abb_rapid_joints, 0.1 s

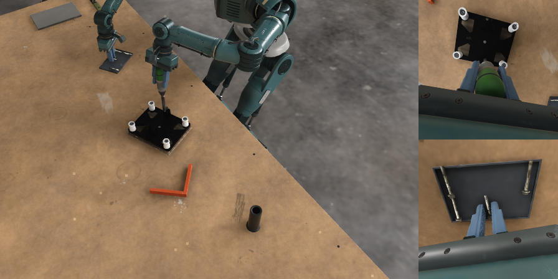R joints 86 41 -107 71 -87 70 -103, 551 -292 16, 0 0 -100, 73 69 0, 13. L joints 99 35 -90 93 -97 93 82, 533 172 216, 24 11 -96, 43 -90 0, 33. Torso joints 332. Base. Camera 987 1182 1256, -34 -52 -78, -83 55 0
T_ROB_R: MoveAbsJ [85.9,40.7,-107.0,71.2,-86.7,70.1,-103.1], vmax, fine, tool0;
T_ROB_R: g_MoveTo 12.6;
T_ROB_L: MoveAbsJ [99.2,35.4,-90.3,93.3,-97.2,93.3,82.3], vmax, fine, tool0;
T_ROB_L: g_MoveTo 32.8;
Set_torso [332.1];
Set_base [0.0,0.0,0.0];

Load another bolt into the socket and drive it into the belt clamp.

T_ROB_R: g_MoveTo 1.7;
T_ROB_L: MoveAbsJ [98.7,35.7,-90.4,93.4,-97.3,92.9,82.2], vmax, fine, tool0;
T_ROB_L: g_MoveTo 0.5;
